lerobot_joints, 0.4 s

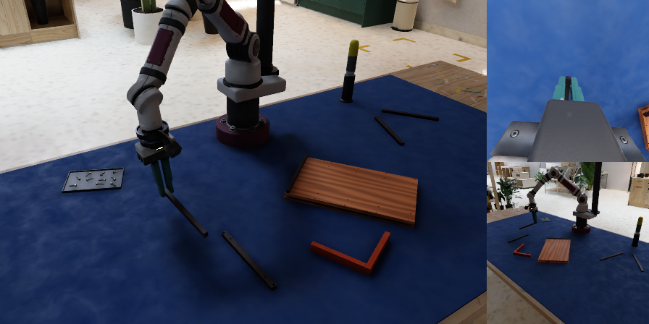R joints 58 44 91 -13 58 101, 238 -357 62, -1 10 -100, -6 99 10, 9. Camera 1036 -634 653, -72 45 -53, 52 85 1
{"j1.pos": 57.6, "j2.pos": 44.5, "j3.pos": 91.0, "j4.pos": -12.5, "j5.pos": 57.8, "j6.pos": 101.1, "grip.pos": 11}

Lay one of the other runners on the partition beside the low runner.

{"j1.pos": 48.2, "j2.pos": 47.9, "j3.pos": 85.2, "j4.pos": -18.1, "j5.pos": 74.5, "j6.pos": 77.2, "grip.pos": 0}
